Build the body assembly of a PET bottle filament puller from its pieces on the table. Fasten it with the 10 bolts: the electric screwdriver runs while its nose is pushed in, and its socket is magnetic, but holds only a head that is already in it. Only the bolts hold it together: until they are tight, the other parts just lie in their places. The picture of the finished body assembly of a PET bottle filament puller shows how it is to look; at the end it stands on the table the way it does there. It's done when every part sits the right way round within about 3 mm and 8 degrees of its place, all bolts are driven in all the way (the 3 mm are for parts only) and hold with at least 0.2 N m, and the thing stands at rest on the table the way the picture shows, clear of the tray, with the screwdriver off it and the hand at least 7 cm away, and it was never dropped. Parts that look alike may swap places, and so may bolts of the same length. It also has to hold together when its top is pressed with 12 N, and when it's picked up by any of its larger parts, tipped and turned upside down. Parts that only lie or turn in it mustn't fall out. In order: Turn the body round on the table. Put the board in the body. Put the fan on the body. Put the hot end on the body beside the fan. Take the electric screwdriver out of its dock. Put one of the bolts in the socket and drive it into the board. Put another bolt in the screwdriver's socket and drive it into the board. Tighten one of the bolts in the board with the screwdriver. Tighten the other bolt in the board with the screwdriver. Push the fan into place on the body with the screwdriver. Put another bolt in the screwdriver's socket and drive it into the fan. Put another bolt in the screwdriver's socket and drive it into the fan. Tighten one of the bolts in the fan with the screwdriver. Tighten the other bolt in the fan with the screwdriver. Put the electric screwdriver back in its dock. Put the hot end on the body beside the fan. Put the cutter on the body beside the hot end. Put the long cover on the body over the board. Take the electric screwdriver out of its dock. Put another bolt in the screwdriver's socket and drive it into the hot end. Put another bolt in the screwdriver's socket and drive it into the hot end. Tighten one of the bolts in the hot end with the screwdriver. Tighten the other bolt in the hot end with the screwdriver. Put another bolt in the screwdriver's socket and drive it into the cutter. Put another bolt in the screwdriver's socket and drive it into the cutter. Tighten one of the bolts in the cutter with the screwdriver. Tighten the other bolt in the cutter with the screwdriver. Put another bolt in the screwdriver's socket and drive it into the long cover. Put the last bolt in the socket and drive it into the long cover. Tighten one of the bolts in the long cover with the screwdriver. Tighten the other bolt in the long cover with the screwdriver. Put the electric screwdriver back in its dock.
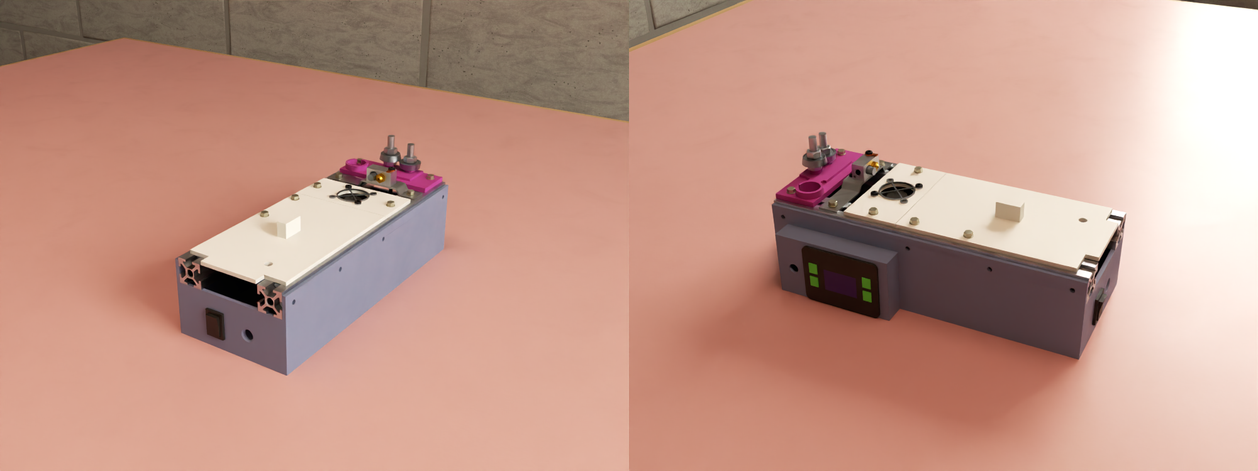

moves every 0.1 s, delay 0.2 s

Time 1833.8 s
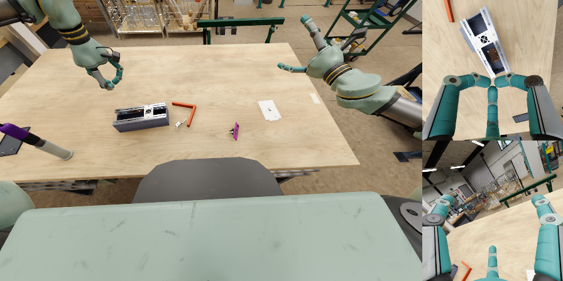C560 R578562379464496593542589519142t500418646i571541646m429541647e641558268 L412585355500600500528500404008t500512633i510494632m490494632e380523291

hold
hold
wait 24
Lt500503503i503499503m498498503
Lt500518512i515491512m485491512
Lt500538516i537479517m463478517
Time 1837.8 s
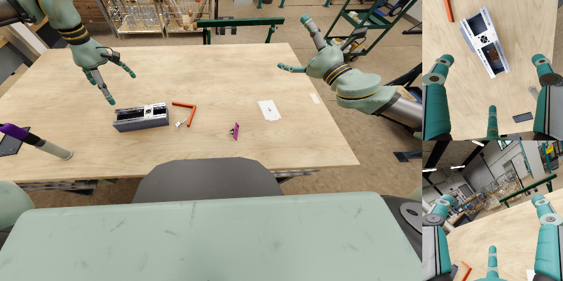C560 R577562379464496593542589519142t500418646i571541646m429541647e641558268 L411585355500600500528500404142t500582646i570459646m429459647e380523291

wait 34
L501499499500497500500t500494500i495503500m505502500
L503498498499491500500
L506497498499482499500t500489500i491506500m509505500
L509496498498473498500t500490500i490506500m510506500
L512496498498465498500t500491500i490506500m510506500
L514496497497460498500t500494500i490506500m509506500
L514496497497457498500t500495500i490506500m509506500
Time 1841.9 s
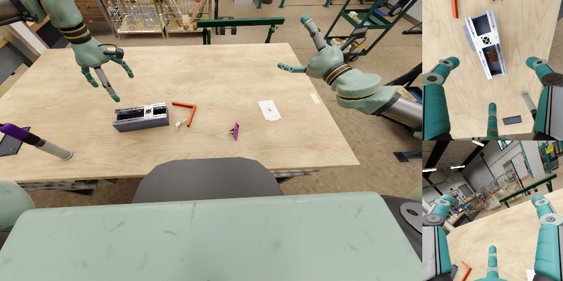C560 R577562379464496593542589519142t500418646i571541646m429541647e641558268 L413584355501600499546498411125t500571647i561465647m439464647e381523292

L515497497497456498500t500495500i490506500m510506500
L515499497496455499500t500493500i490506500m510505500
L515501497495455499500t500492500i490506500m510505500
L515503497495455499500t500491500i490506500m510506500
L515503498495456499500t500491500i490506500m510506500
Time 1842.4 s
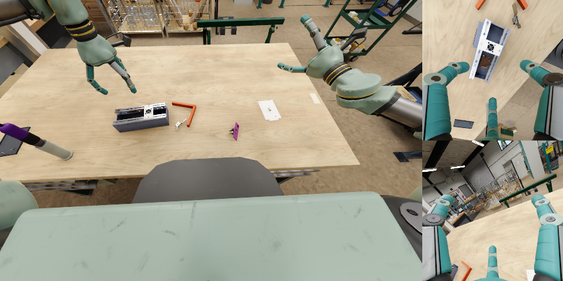C560 R577562379464496593542589519142t500418646i571541646m429541647e641558268 L420583354506600496591493459096t500561647i546474647m453473647e382525295

L516505497494456500500t500491500i490506500m510506500
L516505497494456500500t500492500i495502500m505503500
L515507496493455500500t500489500i495502500m505503500
L515507497493455500500t500488500m504502500
L515508497492456501500t500499499i497502499m503502499
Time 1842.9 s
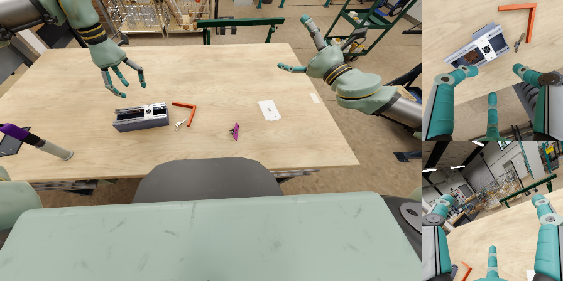C560 R577562379464496593542589519142t500418646i571541646m429541647e641558268 L428586353510599492596492529066t500547647i532482647m466481647e384528297

L515508498492456501500t500500499i497502499m504502499
L515509498491456501500t500501499
L515509498491456502500t500498500i499501500m502501500
L515510498491456502500
L515511498490456503500
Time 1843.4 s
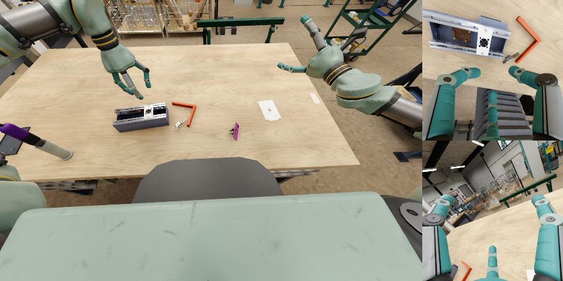C560 R577562379464496593542589519142t500418646i571541646m429541647e641558268 L435590352516598489554500584055t500541646i528484646m471483646e386534300

L515512497490456502500
L515513497489456503500
L515513496489456503500
L515514497488457503500
L515515497488457503500
